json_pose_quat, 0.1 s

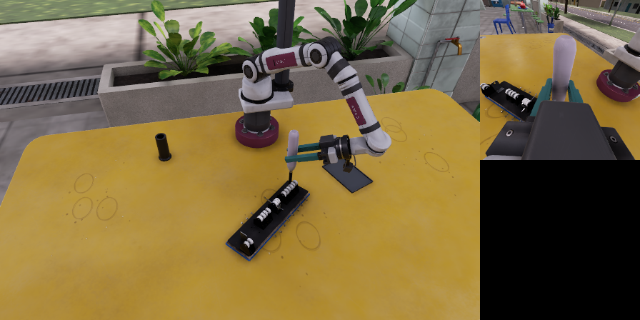R 318 31 166, -39 -85 -36, -91 42 -1, 30. Camera 1053 -237 860, -73 11 -68, 18 98 -2
{"arm": {"position": [0.318, 0.031, 0.166], "rotation": [0.476, 0.443, -0.695, 0.308], "gripper": 0.030}}

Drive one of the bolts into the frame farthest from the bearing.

{"arm": {"position": [0.318, 0.031, 0.165], "rotation": [0.475, 0.443, -0.695, 0.308], "gripper": 0.000}}
